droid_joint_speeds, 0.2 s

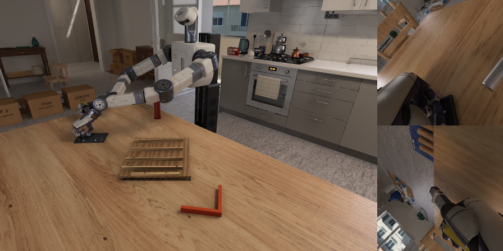R joints 63 22 -87 73 -13 -71 -91, 762 -177 105, 90 -20 39, 33 -28 -90, 0, tips 68 94 79, 22 46 86, 5 43 82, -11 41 79, -29 46 76. L joints 68 8 -67 36 56 -43 9, 789 81 -1, 7 -2 -100, -94 33 -7, 0, tips 17 -41 106, 19 -54 108, 7 -44 72, -10 -40 64, -21 -39 58. Torso joints 610. Base. Camera 917 1240 564, -52 -74 -43, -82 57 1

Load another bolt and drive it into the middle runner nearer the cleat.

[0.00, 0.00, 0.00, 0.00, 0.00, 0.00, 0.00, 1.00, 0.000, 0.000, 0.000, 0.000, 0.000, 0.000, 0.000, 0.000, 0.000, 0.000, 0.000, 0.000, 0.000, 0.000, 0.000, 0.00, 0.00, 0.00, 0.00, 0.00, 0.00, 0.00, 1.00, 0.004, -0.008, -0.003, 0.004, 0.008, -0.002, 0.000, -0.003, -0.008, 0.000, 0.000, -0.008, 0.005, 0.000, -0.007, 0.000, 0.000, 0.000, 0.00]
